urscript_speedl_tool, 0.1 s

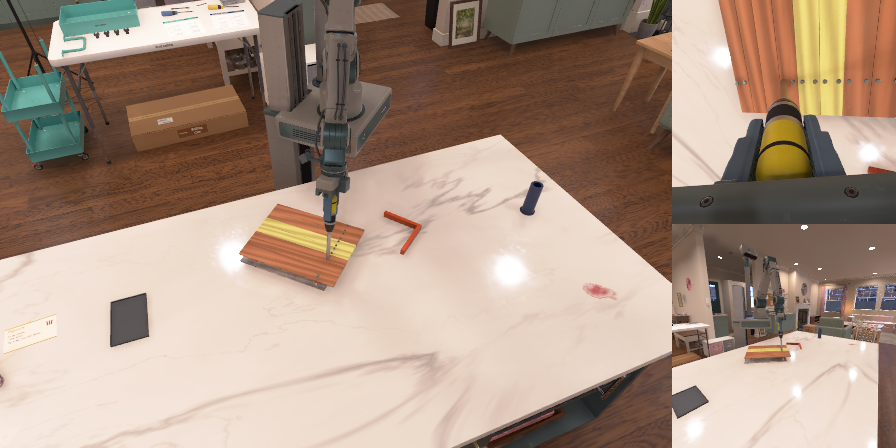R -26 857 908, -7 96 -26, 39 26 88, 32. Base. Camera 1047, -1 70 71, 100 1 0

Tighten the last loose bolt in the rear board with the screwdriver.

speedl(in_tool([0.009, 0.036, -0.001, 0.26, -0.02, 0.04]), a=5)
rq_move(204)
set_base([0.000, 0.000, 0.00])
